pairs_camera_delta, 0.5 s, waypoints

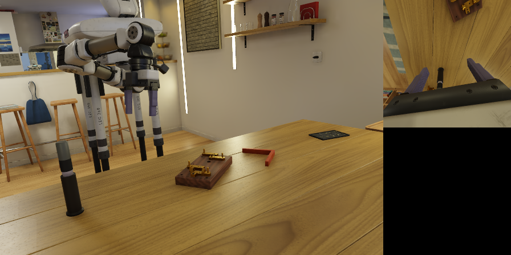R -155 -50 835, -2 99 11, 80 9 -60, 94. Base. Camera 399, -7 -97 -24

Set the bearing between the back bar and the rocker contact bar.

position x=-110 y=+20 z=-47 rotation rx=-5.3 ry=+7.6 rz=+7.3
